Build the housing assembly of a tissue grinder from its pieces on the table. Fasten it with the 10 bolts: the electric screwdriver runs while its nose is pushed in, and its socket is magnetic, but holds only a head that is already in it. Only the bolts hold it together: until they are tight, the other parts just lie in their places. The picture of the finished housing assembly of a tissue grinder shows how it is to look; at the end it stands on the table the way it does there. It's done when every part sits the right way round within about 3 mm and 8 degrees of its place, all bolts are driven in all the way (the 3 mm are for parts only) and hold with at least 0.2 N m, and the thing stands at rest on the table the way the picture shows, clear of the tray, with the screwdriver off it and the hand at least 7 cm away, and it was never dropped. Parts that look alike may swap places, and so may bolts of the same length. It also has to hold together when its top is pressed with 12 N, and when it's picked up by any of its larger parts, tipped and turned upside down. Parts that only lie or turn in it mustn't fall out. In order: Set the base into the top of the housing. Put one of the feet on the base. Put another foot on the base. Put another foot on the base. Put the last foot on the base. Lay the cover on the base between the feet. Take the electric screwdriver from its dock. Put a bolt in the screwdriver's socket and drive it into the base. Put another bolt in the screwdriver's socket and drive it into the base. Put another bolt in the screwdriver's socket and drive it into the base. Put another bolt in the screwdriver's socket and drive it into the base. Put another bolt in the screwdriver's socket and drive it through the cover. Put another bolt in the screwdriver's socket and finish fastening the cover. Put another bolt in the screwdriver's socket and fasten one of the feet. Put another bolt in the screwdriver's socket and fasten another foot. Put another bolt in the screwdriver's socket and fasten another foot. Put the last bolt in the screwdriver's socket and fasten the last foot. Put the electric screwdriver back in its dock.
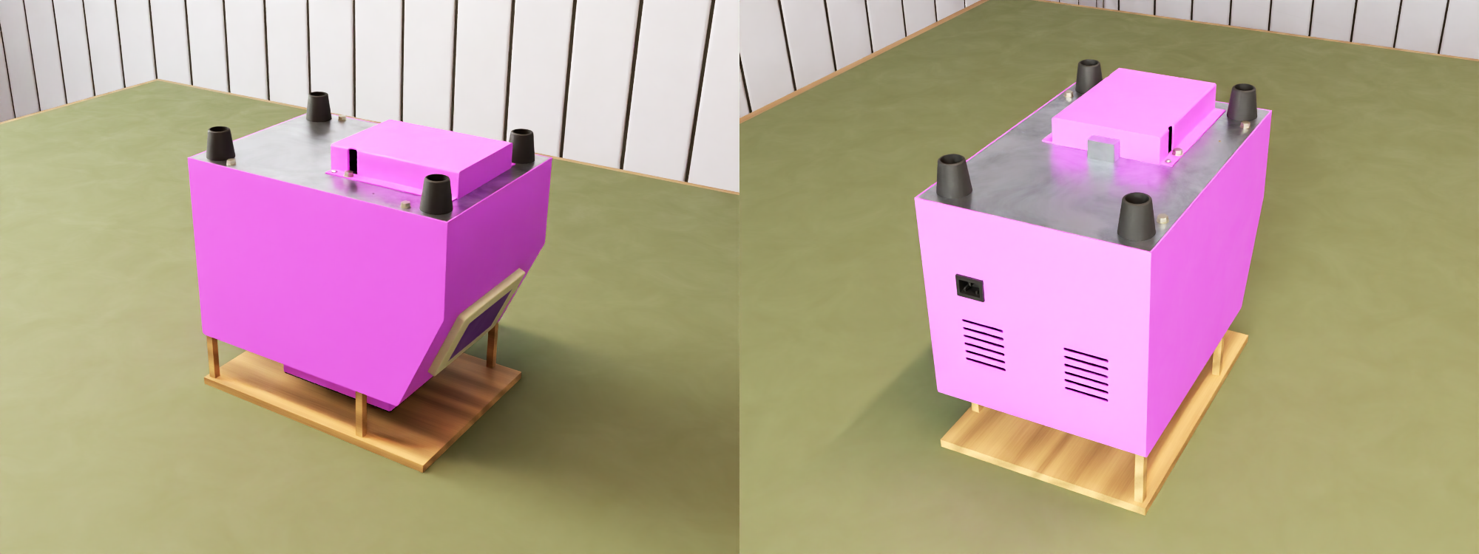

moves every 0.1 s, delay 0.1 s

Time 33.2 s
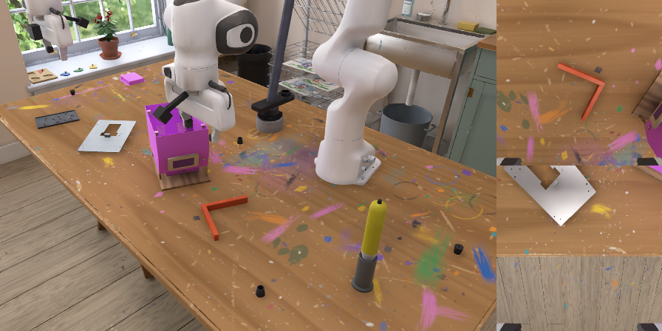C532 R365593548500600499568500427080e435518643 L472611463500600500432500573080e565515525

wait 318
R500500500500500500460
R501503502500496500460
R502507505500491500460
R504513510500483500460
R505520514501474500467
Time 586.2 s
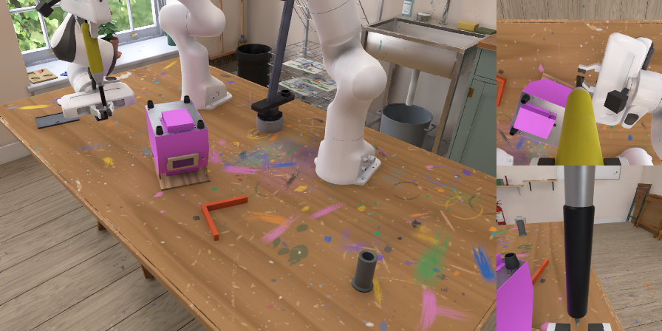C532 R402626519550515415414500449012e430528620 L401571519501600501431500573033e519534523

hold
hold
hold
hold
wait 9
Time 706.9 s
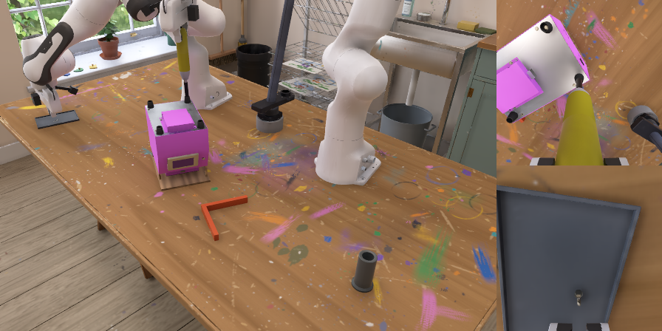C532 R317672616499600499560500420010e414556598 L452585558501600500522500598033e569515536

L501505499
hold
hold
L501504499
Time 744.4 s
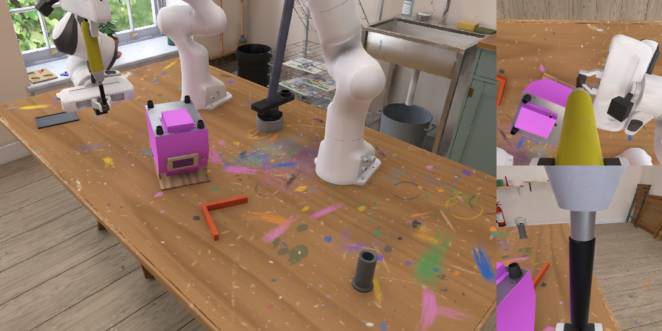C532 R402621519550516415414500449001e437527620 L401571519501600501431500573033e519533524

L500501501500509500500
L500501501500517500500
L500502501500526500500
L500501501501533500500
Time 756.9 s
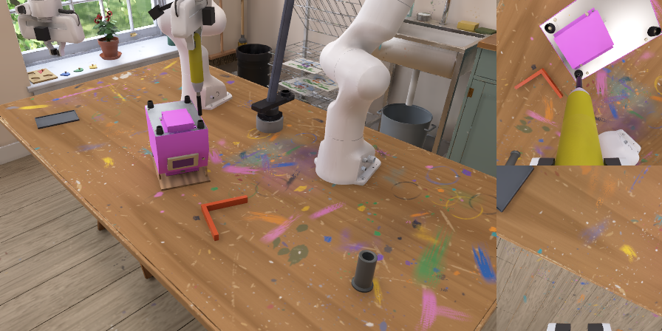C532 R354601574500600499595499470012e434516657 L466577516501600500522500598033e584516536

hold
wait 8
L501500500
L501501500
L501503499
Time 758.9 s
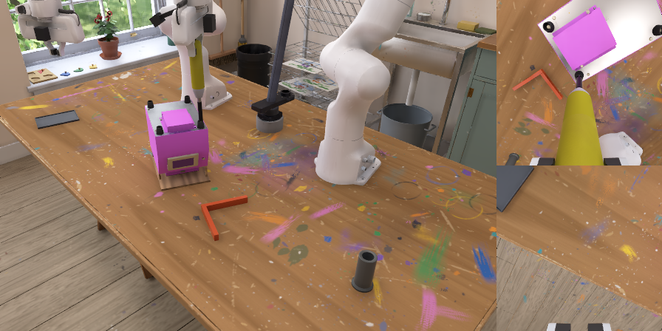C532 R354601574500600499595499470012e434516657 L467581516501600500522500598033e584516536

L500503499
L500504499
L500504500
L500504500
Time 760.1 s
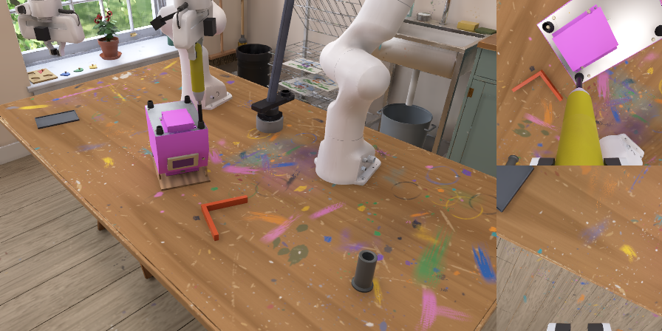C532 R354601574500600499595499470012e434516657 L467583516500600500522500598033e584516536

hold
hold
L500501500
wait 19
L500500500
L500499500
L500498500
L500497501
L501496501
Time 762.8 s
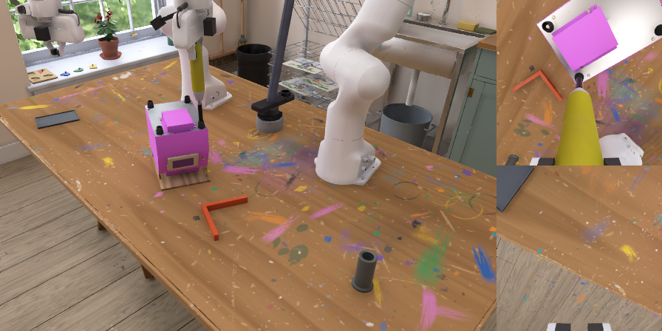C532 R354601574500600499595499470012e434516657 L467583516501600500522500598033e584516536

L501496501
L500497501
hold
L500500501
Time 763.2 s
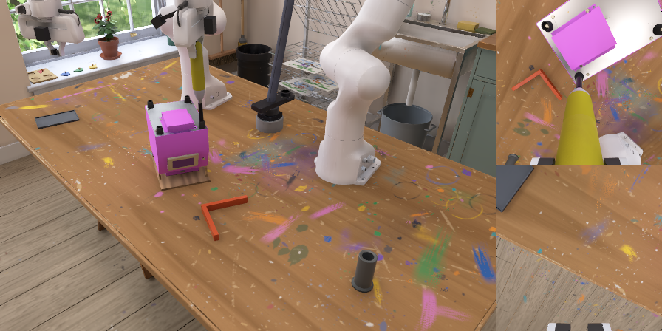C532 R354601574500600499595499470012e434516657 L467582516501600500522500598033e585516536

L500502500
L499502500
L499502500
hold
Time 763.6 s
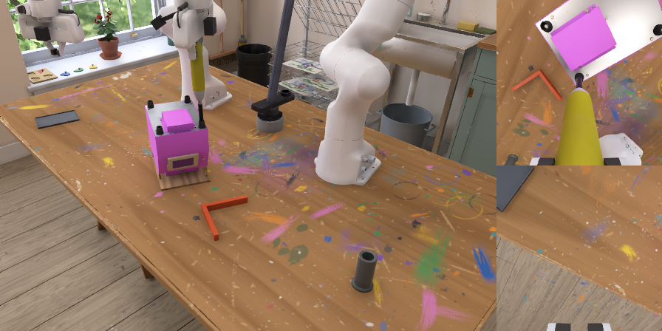C532 R354601574500600499595499470012e434516657 L467583516501600500522500598033e584516536

L500502500
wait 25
L500501500
L500500500
L500499500
L500498499
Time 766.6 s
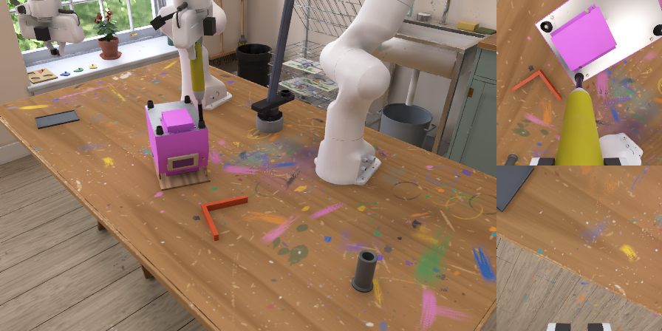C532 R354601574500600499595499470012e434516657 L467583516501600500522500598033e584516536

L500497499
L501496499
hold
hold
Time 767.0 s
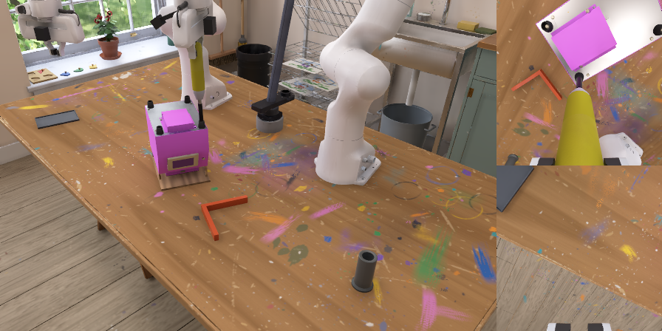C532 R354601574500600499595499470012e434516657 L467583516501600500522500598033e584516536

hold
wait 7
L500498500
hold
hold
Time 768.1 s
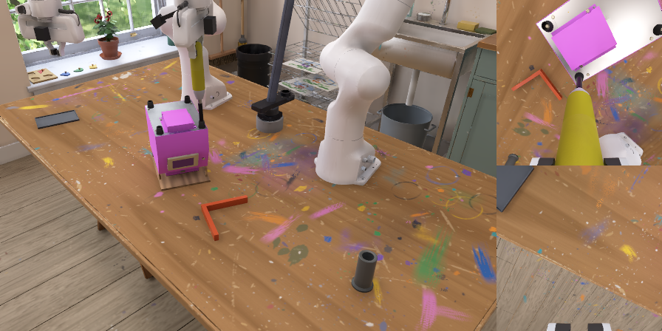C532 R354601574500600499595499470012e434516657 L467582516501600500522500598033e584516536

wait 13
L499499500
hold
hold
L500500501
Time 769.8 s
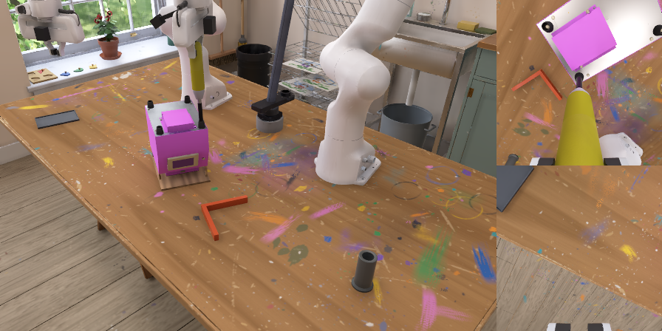C532 R354601574500600499595499470012e434516657 L467582516501600500522500598033e584516536

L499501501
L499502500
L499502500
L500502500
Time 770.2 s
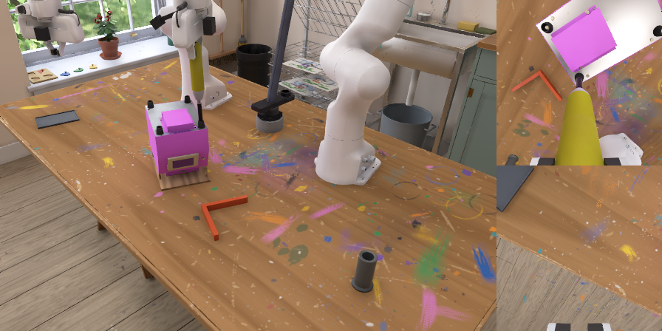C532 R354601574500600499595499470012e434516657 L466583516501600500522500598033e584516536

hold
hold
hold
hold
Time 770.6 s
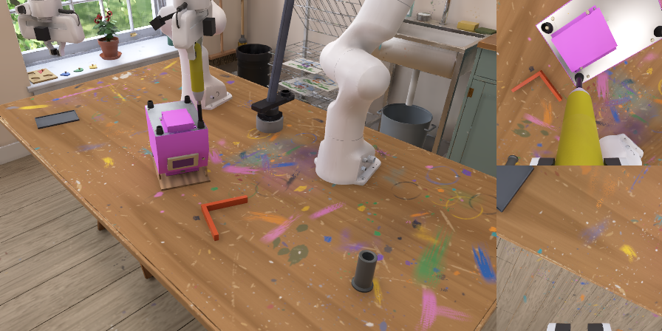C532 R354601574500600499595499470012e434516657 L466584516501600500522500598033e584516536

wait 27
L500502500
L500504500
hold
L500503500
L500503500
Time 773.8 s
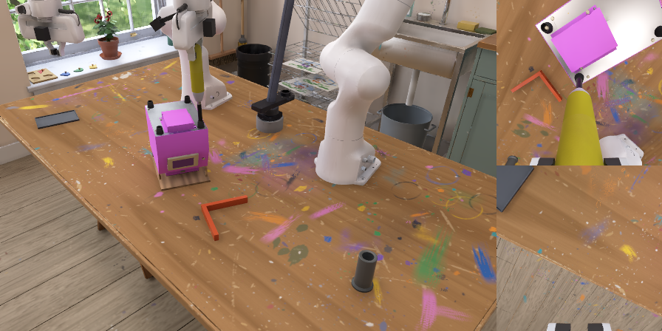C532 R354601574500600499595499470012e434516657 L466584516501600500522500598033e584516536

hold
hold
L500503500
hold
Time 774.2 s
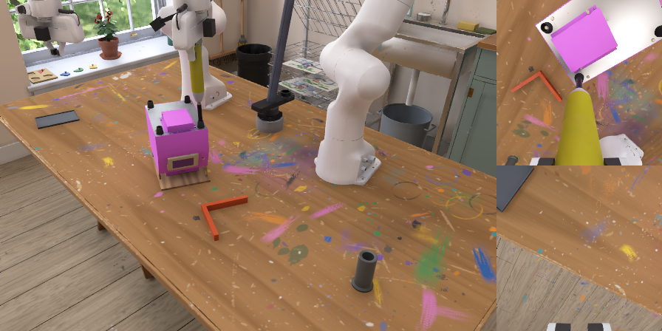C532 R354601574500600499595499470012e434516657 L466584516501600500522500598033e584516536

L501503500
L501503500
hold
L500503500
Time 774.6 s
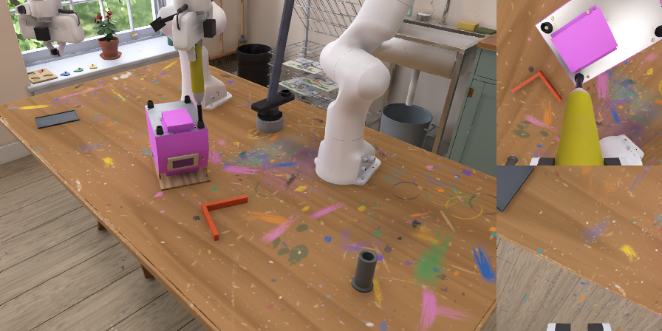C532 R354601574500600499595499470012e434516657 L466584516500600500522500598033e584516536

L500504500
hold
hold
L501503500
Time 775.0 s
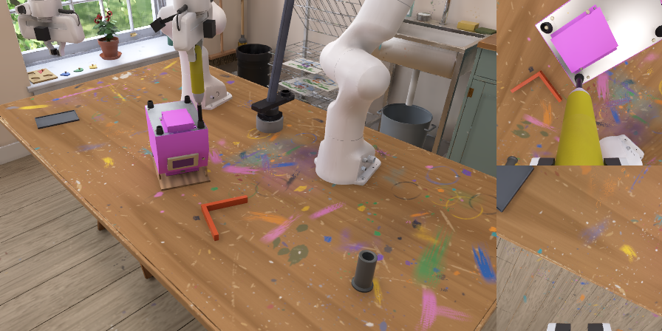C532 R354601574500600499595499470012e434516657 L466585516501600500522500598033e584516536

hold
hold
hold
L500504500
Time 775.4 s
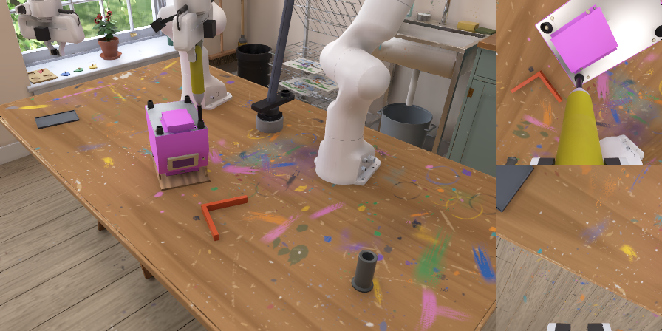C532 R354601574500600499595499470012e434516657 L466585516500600500522500598033e584516536

hold
hold
hold
hold
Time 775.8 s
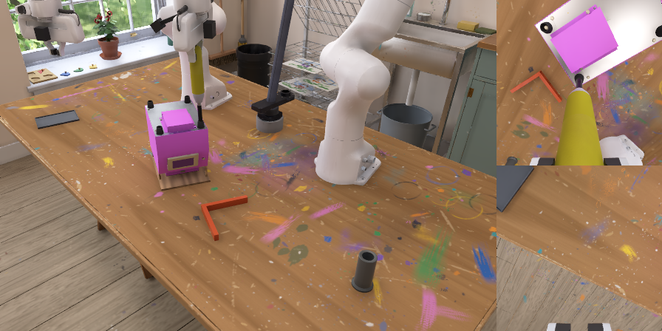C532 R354601574500600499595499470012e434516657 L466585516501600500522500598033e584516536

L501503500
hold
hold
L500503500
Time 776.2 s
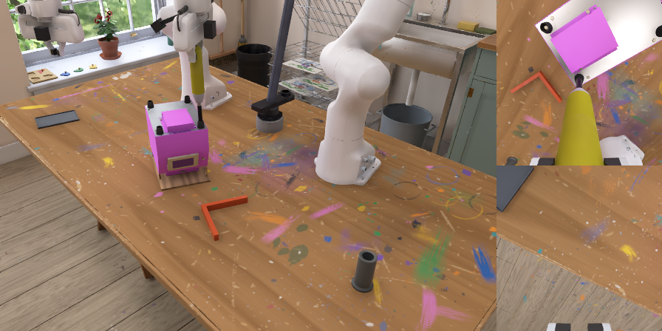C532 R354601574500600499595499470012e434516657 L466585516500600500522500598033e584516536

hold
L500504500
hold
L500504500
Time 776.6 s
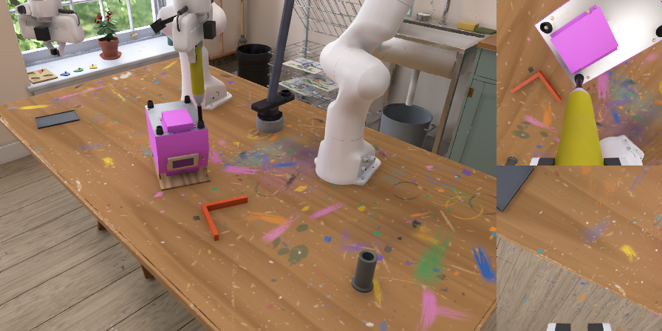C532 R354601574500600499595499470012e434516657 L466585516501600500522500598033e584516536

hold
hold
hold
L500504500
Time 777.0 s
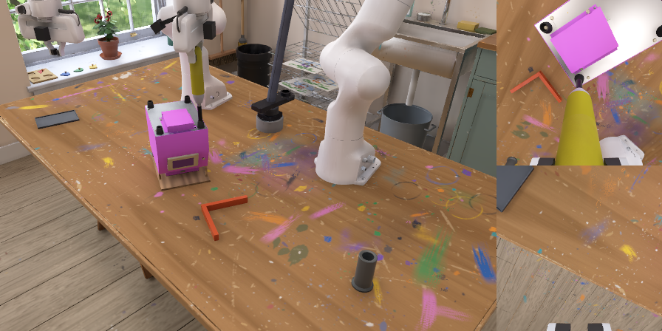C532 R354601574500600499595499470012e434516657 L466586516501600500522500598033e584516536

hold
hold
L500503500
hold
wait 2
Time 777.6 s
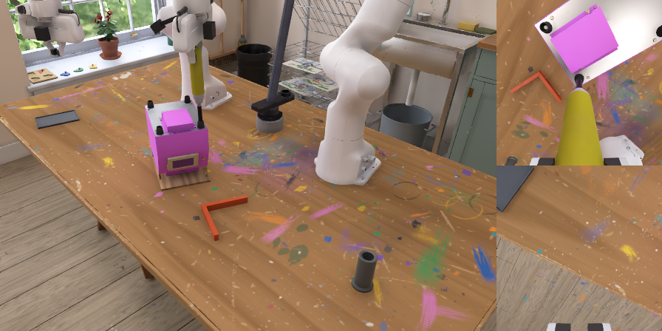C532 R354601574500600499595499470012e434516657 L466586516501600500522500598033e583516536

L500501500
L499497500
L499491500
L499486500
L499480499
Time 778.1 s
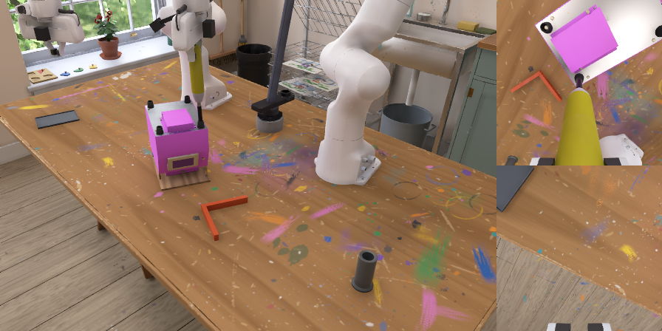C532 R354601574500600499595499470012e434516657 L466585516501600500522500598033e583516536

L499481499
L500487499
L501492500
L501496500
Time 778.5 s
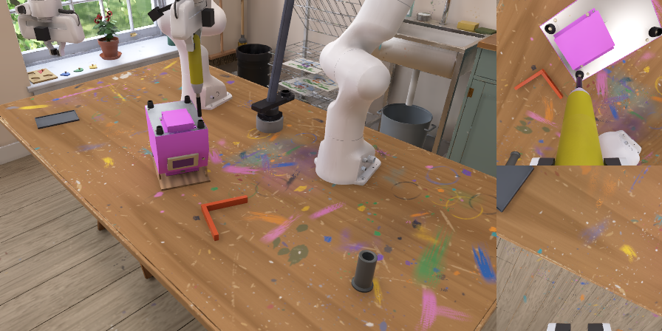C532 R354601574500600499595499470012e434516657 L466578516501600500522500598033e584516536

hold
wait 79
L501499499
L503500494500498500500
L507501486500496500500
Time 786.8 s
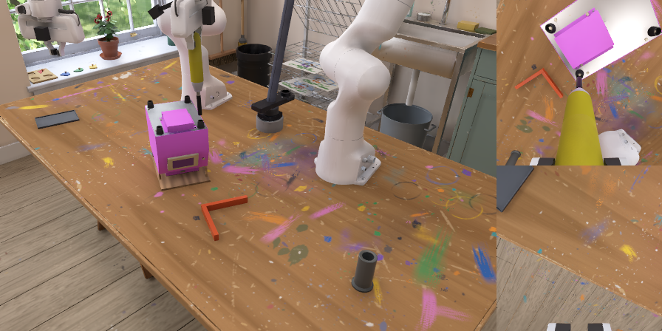C532 R354601574500600499595499470012e434516657 L466577516501600500522500598033e584516536

L513503475500493500500
L517505466500490500500
L521507457500488500500
L524507453500486500500
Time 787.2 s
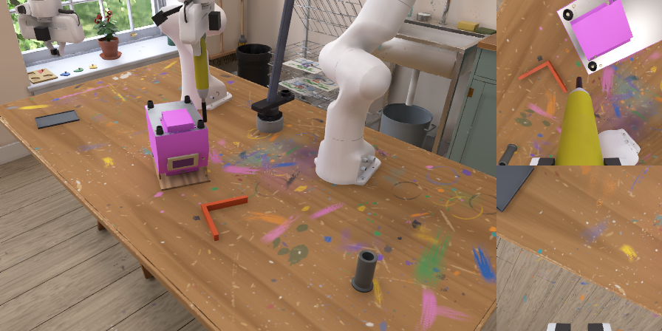C532 R354601574500600499595499470012e434516657 L471579506501600500512499599033e587517536

L527506452500485500500
L529506452500486500500
L531508453499486500500
L532510454499485500500
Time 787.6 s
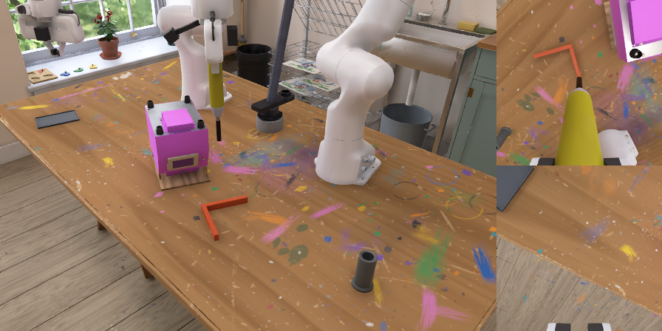C532 R354601574500600499595499470012e434516657 L482582485500600501491499600033e589518538

L531510456500485500500
L531508456500485500500
L534507457500485499500
L537507459500486499500
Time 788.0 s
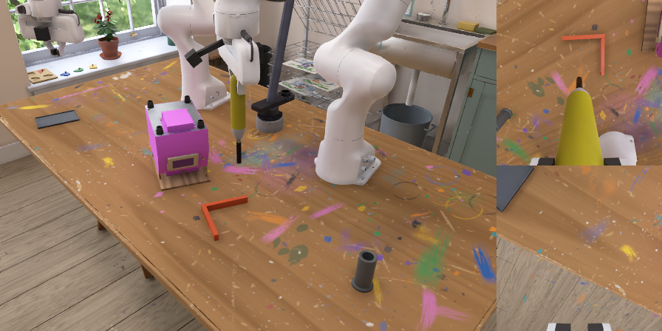C532 R354601574500600499595499470012e434516657 L495586466500600501469499595033e590518538

L539509462499486500500
L541511466499485500500
L543510469500485500500
L544508470500485500500
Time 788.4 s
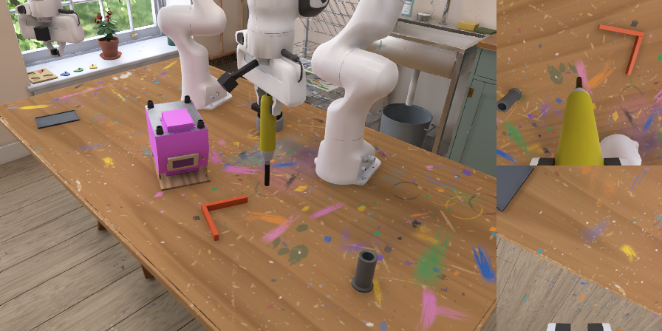C532 R354601574500600499595499470012e434516657 L512591449500600501449499586033e589518539

L546507470499486500500
L547507471499486499500
L548507471500486499500
L547507470500487500500
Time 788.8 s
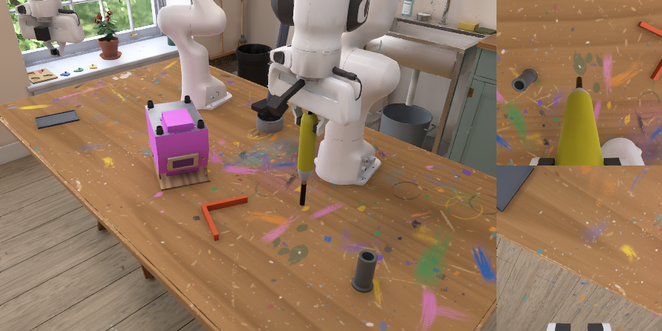C532 R354601574500600499595499470012e434516657 L531595436500600501432499573033e588517539

L545507470500487500500
L543507472500487499500
L539505473499488499500
L534504477499490500500
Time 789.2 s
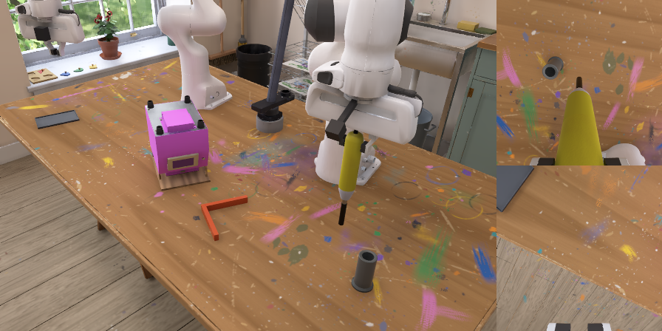C532 R354601574500600499595499470012e434516657 L551598423500600501419499558033e585516534

L524505483500493500500
L516508489500496499500
L507513494
L502519498
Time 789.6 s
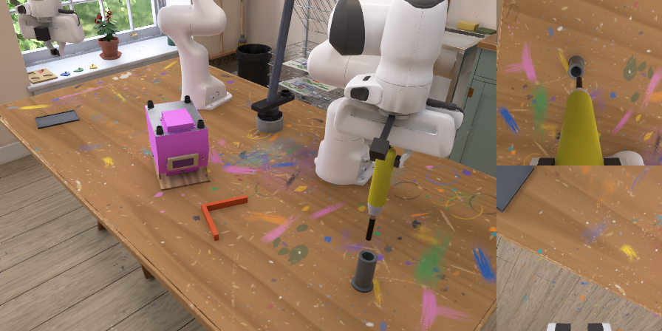C532 R354601574500600499595499470012e434516657 L562601415500600501413499548033e582516528

L499525500500500500500
L499528500
L498529500
L498529501
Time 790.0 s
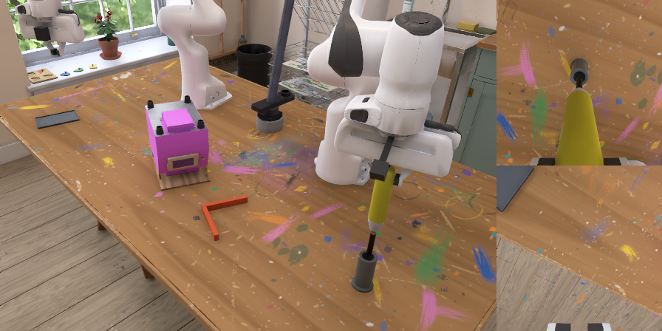C532 R354601574500600499595499470012e434516657 L562612415500600501412499548033e580515524

L500527502
L501524502
L500519500
L500514500
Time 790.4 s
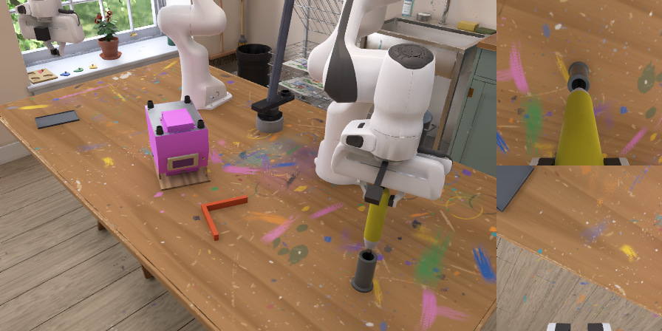C532 R354601574500600499595499470012e434516657 L562624415500600501412499548033e577516518

L501507500
L500503500
L500502499
L500502499
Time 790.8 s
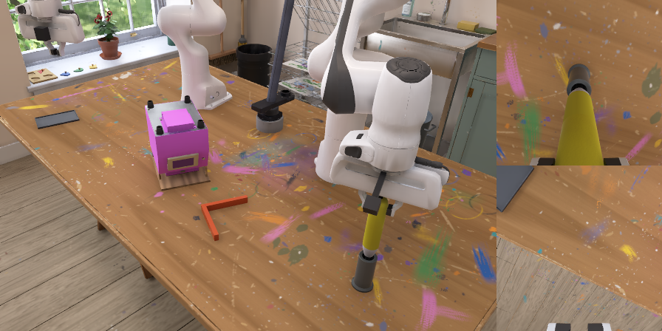C532 R354601574500600499595499470012e434516657 L562628415500600501412499548033e575516516

L500502499
L499502500
L499502500
L499502500
